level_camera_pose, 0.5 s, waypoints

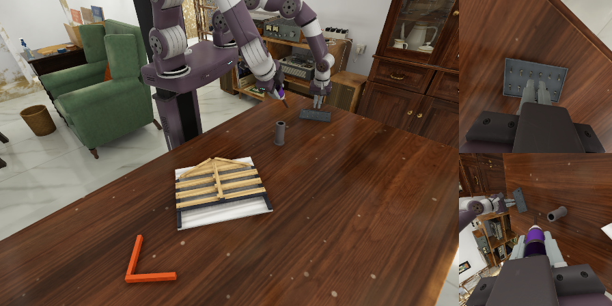R 150 380 814, 41 75 51, -36 65 -67, 35. L 407 602 1102, 6 99 16, 93 0 -36, 9. Base. Camera 1423, -3 63 78, 100 5 0
R537595453541575551464565433035 L602651525506599516593500464009 B500500500

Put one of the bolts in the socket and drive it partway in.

R537595453541575551464565434000 L603660521507599515592499460010
